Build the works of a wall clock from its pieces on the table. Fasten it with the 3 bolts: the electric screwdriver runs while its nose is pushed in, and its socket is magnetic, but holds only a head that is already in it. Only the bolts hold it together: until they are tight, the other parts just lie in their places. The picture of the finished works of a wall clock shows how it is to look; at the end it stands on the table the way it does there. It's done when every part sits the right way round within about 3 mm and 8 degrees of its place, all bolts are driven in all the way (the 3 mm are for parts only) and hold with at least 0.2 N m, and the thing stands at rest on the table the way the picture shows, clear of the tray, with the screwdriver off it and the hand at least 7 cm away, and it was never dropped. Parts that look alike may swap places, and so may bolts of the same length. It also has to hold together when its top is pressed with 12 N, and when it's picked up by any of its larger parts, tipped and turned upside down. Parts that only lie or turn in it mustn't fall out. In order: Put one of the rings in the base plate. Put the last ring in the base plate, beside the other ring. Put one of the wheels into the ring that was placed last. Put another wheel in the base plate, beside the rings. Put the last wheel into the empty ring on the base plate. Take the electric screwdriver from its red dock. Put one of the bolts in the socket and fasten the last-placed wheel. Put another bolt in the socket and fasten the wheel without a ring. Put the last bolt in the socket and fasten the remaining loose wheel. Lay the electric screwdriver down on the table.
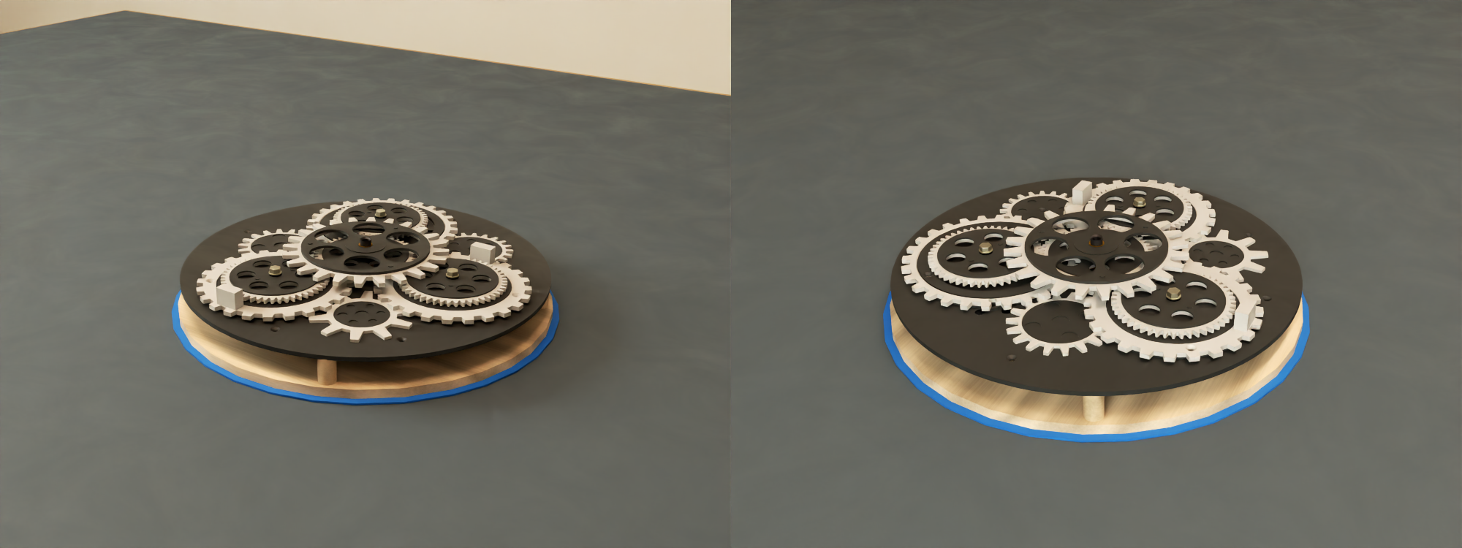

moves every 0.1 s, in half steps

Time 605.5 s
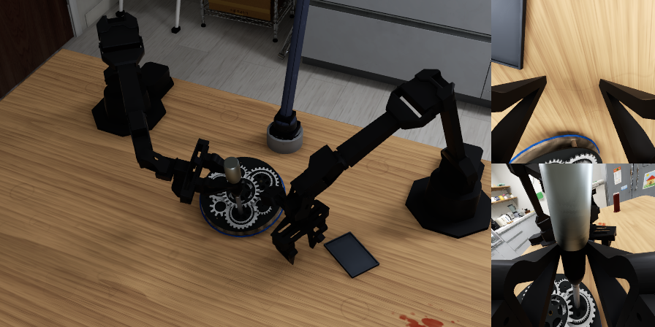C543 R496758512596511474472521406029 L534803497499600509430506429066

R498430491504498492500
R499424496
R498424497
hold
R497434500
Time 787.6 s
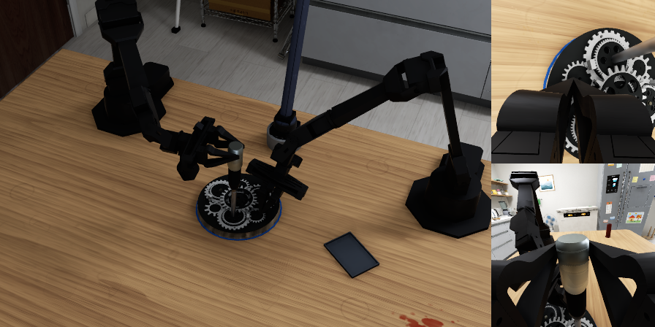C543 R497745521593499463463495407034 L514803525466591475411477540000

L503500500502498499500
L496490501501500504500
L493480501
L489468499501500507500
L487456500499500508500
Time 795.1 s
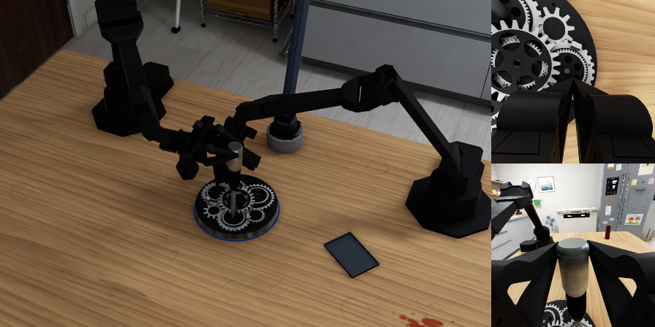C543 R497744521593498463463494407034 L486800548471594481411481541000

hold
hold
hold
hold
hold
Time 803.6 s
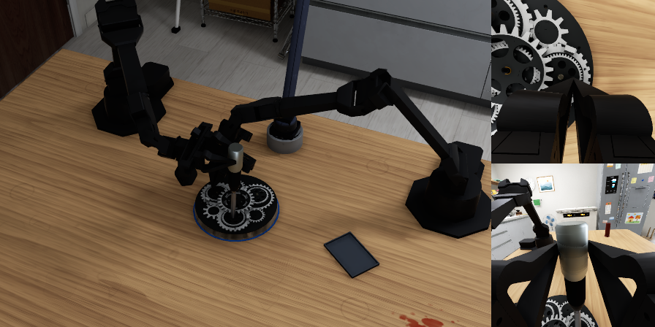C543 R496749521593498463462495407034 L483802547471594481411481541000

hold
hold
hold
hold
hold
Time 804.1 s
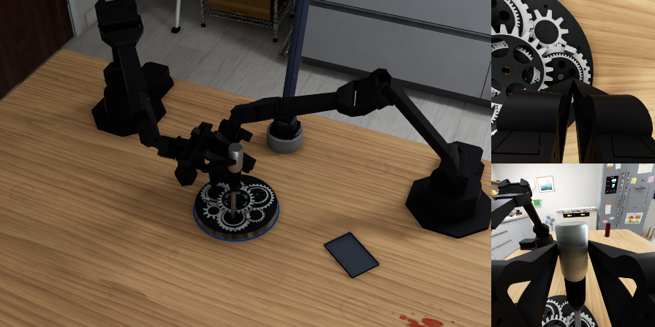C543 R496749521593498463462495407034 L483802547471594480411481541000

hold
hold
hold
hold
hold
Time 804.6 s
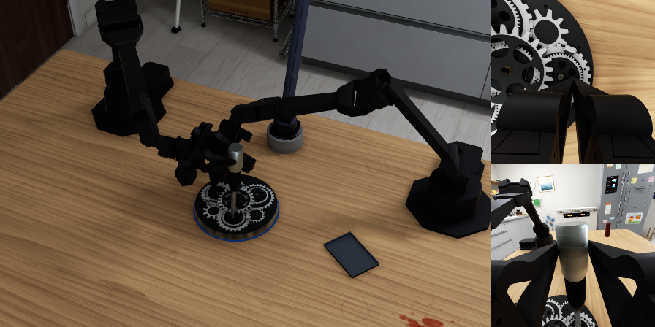C543 R496749521593498463463494407034 L483802547471594480411481541000

hold
hold
hold
hold
hold
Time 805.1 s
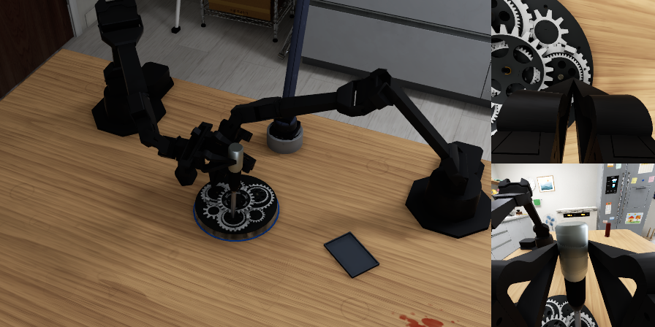C543 R496749521593498463463494407034 L483802547471594480411481541000

R501494502502500499500
hold
hold
hold
hold
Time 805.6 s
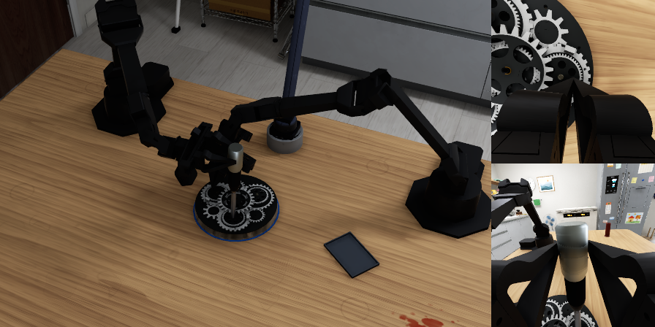C543 R496749521593498463463495407034 L483802547471594480411481541000

hold
hold
hold
hold
hold
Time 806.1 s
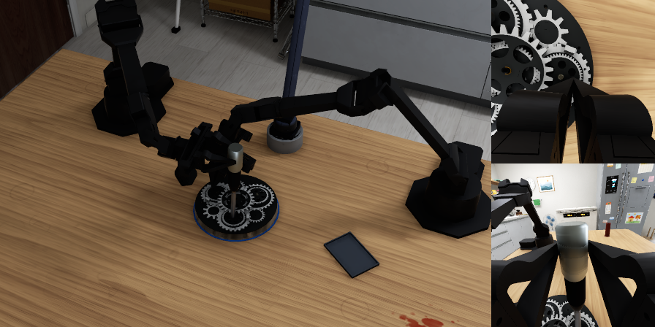C543 R496749521593498463463495407034 L483802547471594480411481541000

hold
hold
hold
hold
hold
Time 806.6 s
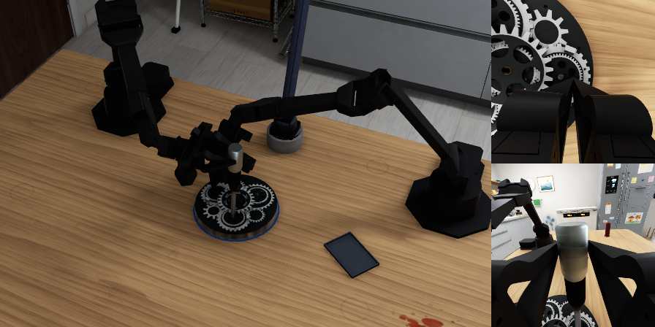C543 R496749521593498463463495407034 L483802547471594480411481541000

hold
hold
hold
hold
hold
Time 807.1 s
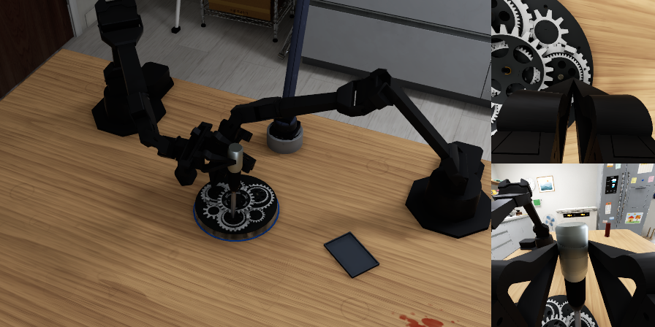C543 R496749521593498463463495407034 L483802547471594480411481541000

hold
hold
hold
hold
hold
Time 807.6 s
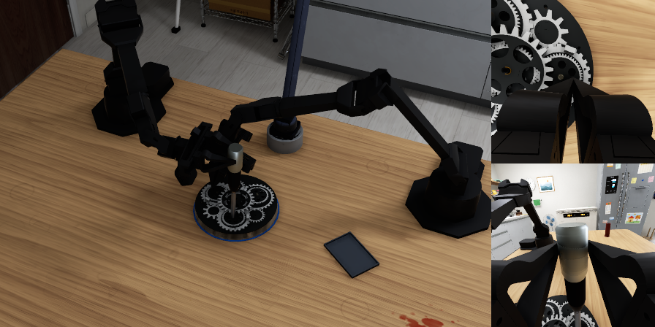C543 R496749521593498463463495407034 L483802547471594480411481541000

hold
hold
hold
hold
hold
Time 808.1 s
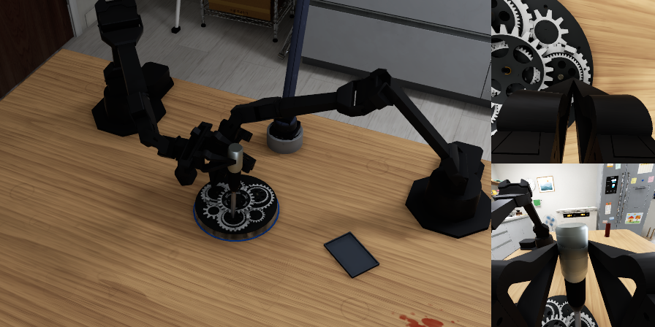C543 R496749521593498463463495407034 L483802547471594480411481541000

R502490503 L529568498
R502484503499498498500 L529570498
R502480503 L530574496
L532580498502498480500
L534584498501498479500
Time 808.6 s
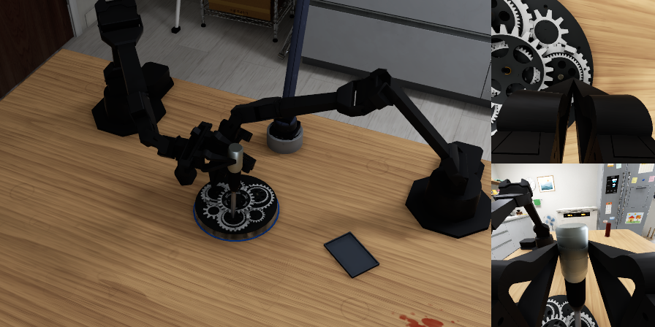C543 R496748521593498463463495407034 L483802547471594480411481541000

R502482503498500497500 L537590498
R504480502 L539596497501498476500
L543600496
R504482502 L543604496502496473500
R503482500
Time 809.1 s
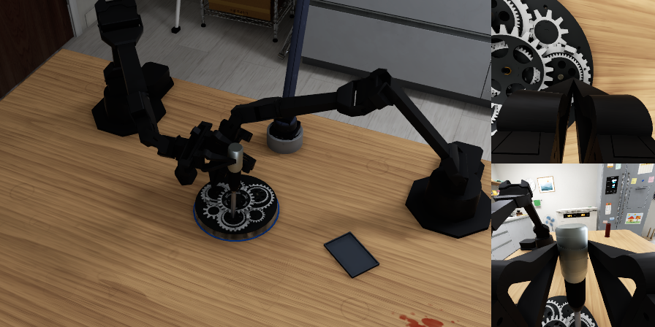C543 R496748521593498463463495407034 L483802547471594480411481541000

R500476503496500498500 L493470501501500507514
L493470501501500507505
R498476501
hold
hold
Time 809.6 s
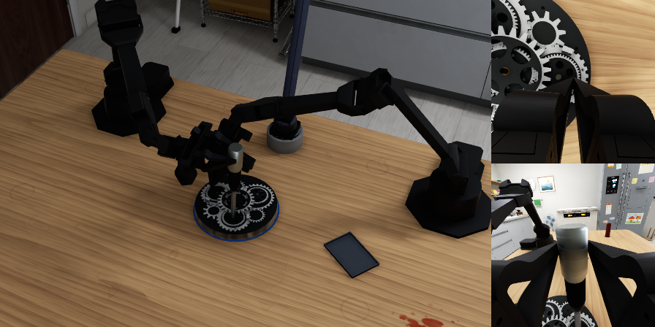C543 R496748521593498463463494407034 L483801547470593480411480542000

hold
hold
hold
hold
hold
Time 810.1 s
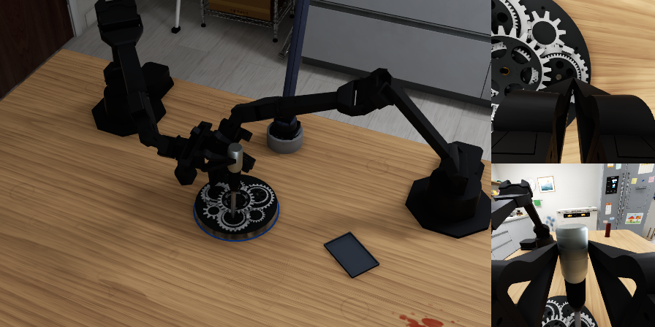C543 R496748521593498463463495407034 L483801547470593480411480542000

hold
hold
hold
hold
hold
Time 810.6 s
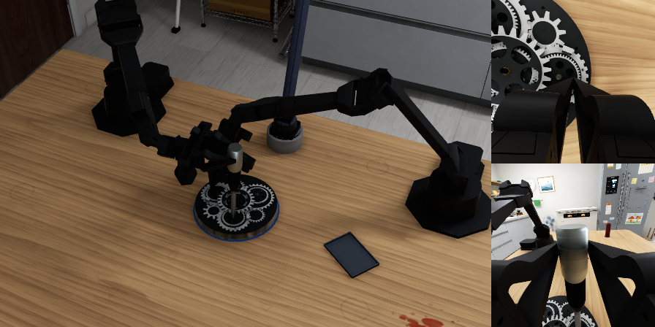C543 R495748521593498463463495407034 L483801547470593480411480542000

hold
hold
hold
hold
hold
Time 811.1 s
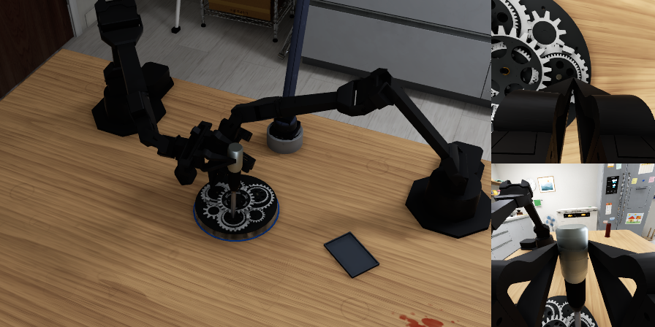C543 R496748521593498463463495407034 L483801547470593480411480542000

hold
hold
hold
hold
hold
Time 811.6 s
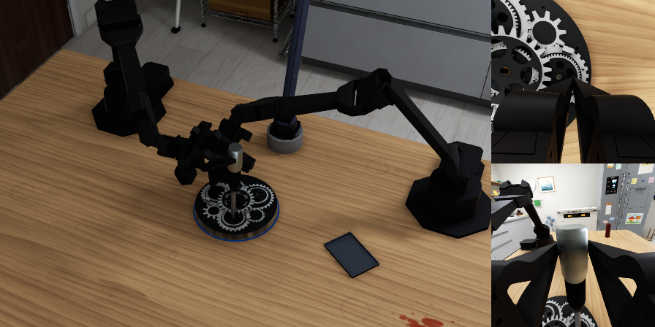C543 R495748521593498463463495407034 L483801547470593480411480542000

hold
hold
hold
hold
hold
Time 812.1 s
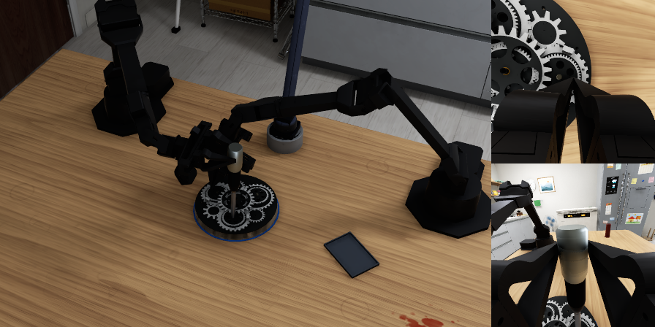C543 R495748521593498463463495407034 L483801547470593480411480542000

hold
hold
hold
hold
hold
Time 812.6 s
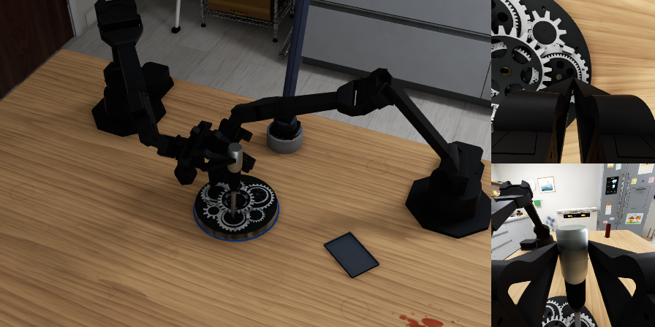C543 R495748521593498463463495407034 L483801547470593480411480542000

hold
hold
hold
hold
hold
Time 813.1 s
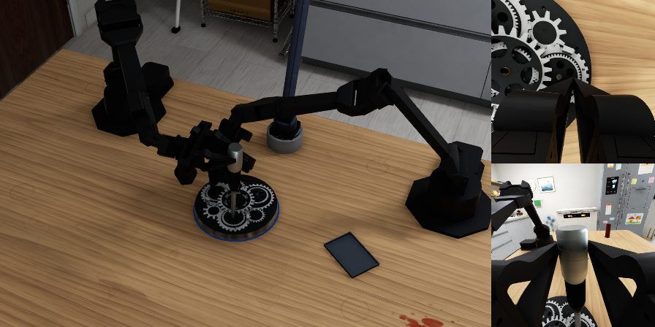C543 R495748521593497463463495407034 L483801547470593480411480542000

hold
hold
hold
hold
L496478498
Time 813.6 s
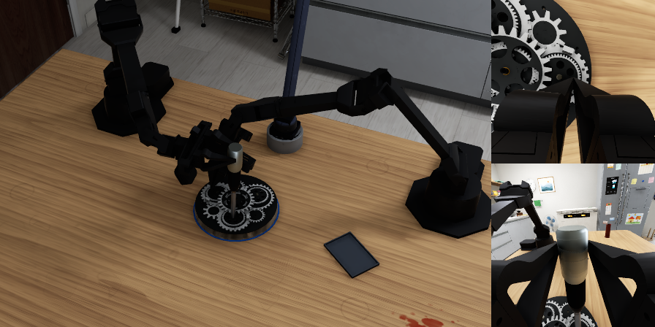C543 R495748521593497463463495407034 L483801547470593480411480542000

L500492497500500500500
L505506496500498497500
L507514497501498494500
L511522494499498493500
L512526496501498492500
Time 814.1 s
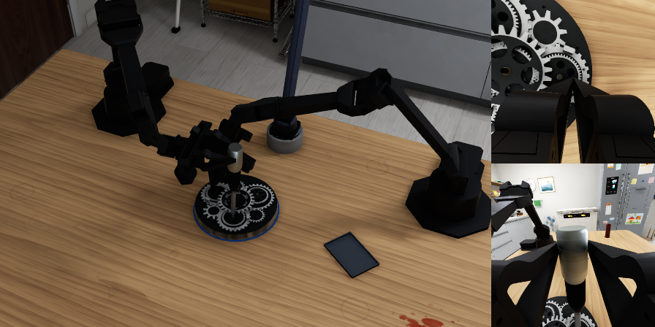C543 R495747521593497463463495407034 L483802547470593480411480542000

L515532496500498490500
L516536498501498489500
L519542498500498487500
L520546497502498486500
L523552497500498484500
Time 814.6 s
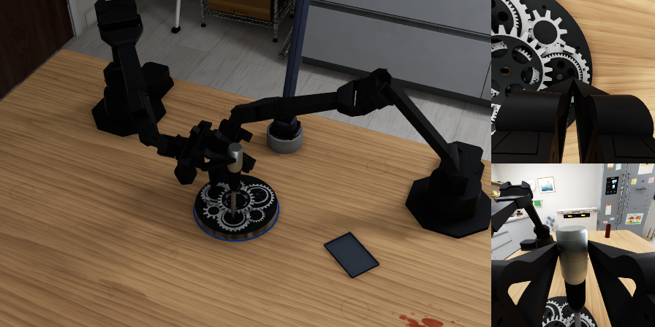C543 R495747521593497463463495407034 L483802547470593480411481542000

L525558496502498483500
L526564494501496482500
L529570495502496480500
L529574495501496479500
L532578495503496478500
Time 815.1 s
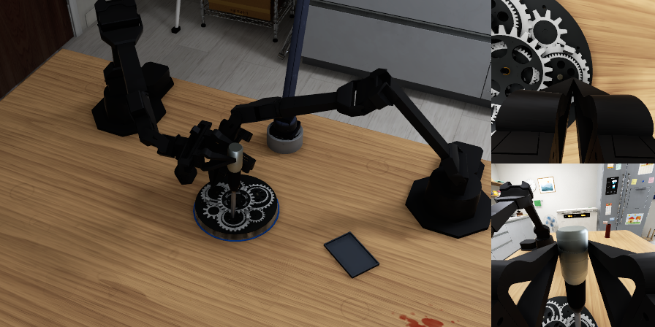C543 R495747521593497463463495407034 L483802547471594480411481542000

L535582495501496476500
hold
hold
hold
hold
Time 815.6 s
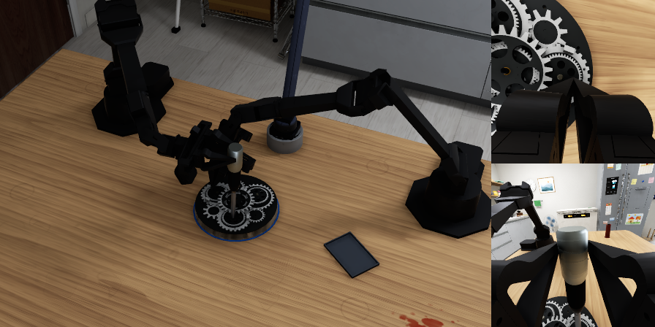C543 R495747521593497463463495407034 L483802547471594480411481542000

hold
hold
hold
hold
hold
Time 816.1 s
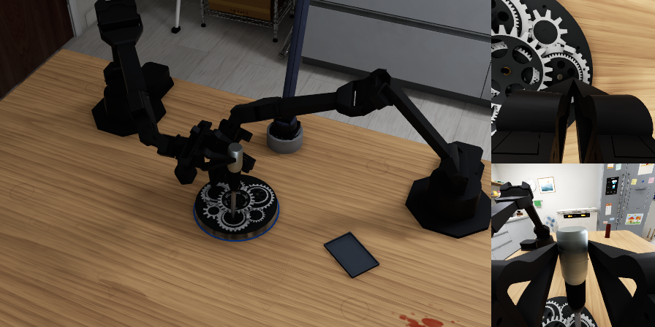C543 R495747521593497463463495407034 L483802547471594480411481542000

hold
hold
hold
hold
hold
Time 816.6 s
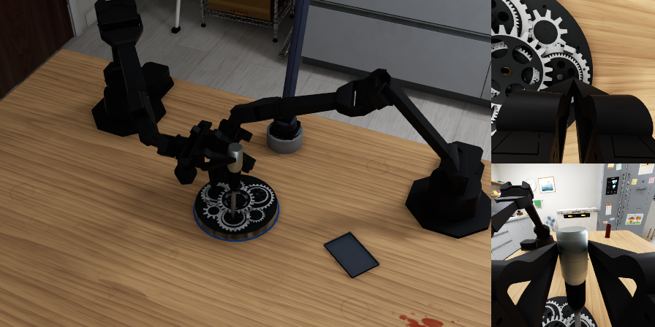C543 R496747521593497463463494407034 L483802547471594480411481542000

hold
hold
hold
hold
hold
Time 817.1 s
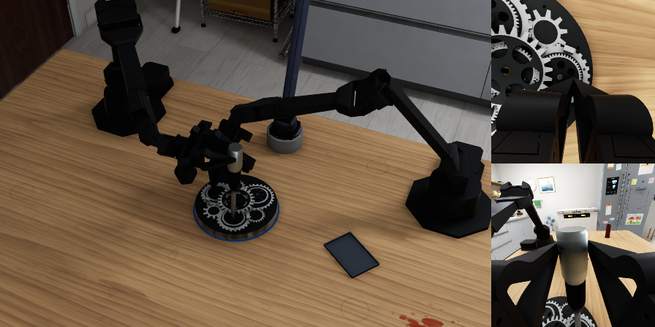C543 R495747521593497463463495407034 L483802547471594480411481542000

hold
hold
hold
hold
hold
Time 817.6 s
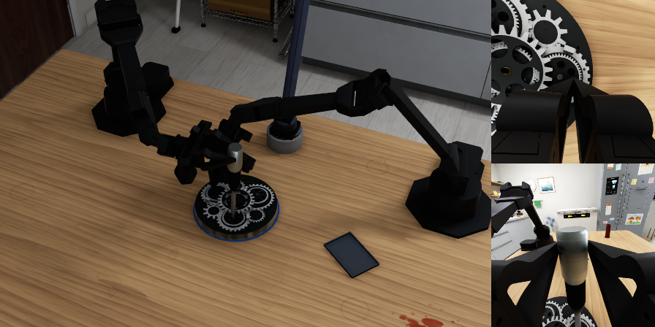C543 R495747521593497463463495407034 L483802547471594480411481542000

hold
hold
hold
hold
hold
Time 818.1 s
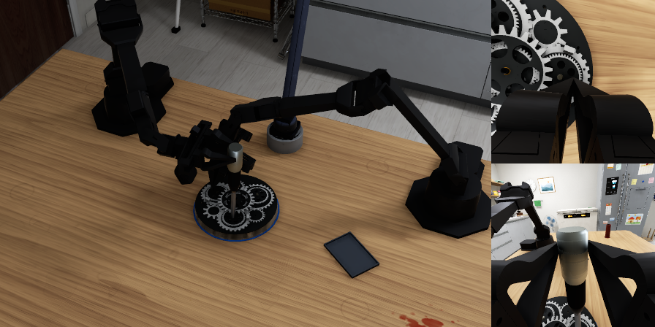C543 R495747521593497463463494407034 L483802547471594480411481542000

hold
hold
hold
hold
hold
